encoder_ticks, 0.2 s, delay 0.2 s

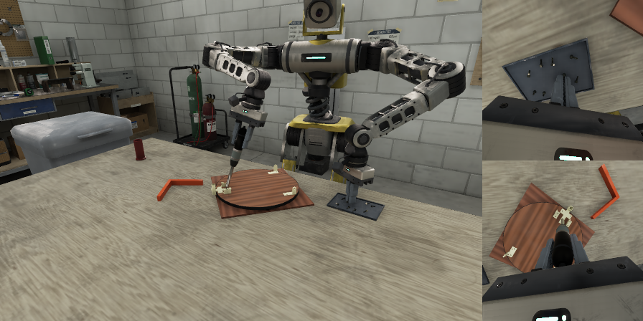R joints 95 24 -106 91 -102 85 -111, 505 -126 185, 21 -24 -95, -2 -97 24, 31. L joints 76 45 -111 96 -104 62 17, 421 225 17, 0 0 -100, -62 -78 0, 2. Torso joints 435. Base. Camera 1280 328 481, -80 -47 -37, -49 87 -4
3131,2319,846,3084,886,3012,783,31,2918,2562,786,3136,862,2748,2247,2,435,0,0,2048

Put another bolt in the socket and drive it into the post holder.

3135,2323,849,3094,891,3015,787,21,2940,2616,810,3193,886,2736,2205,0,435,0,0,2048
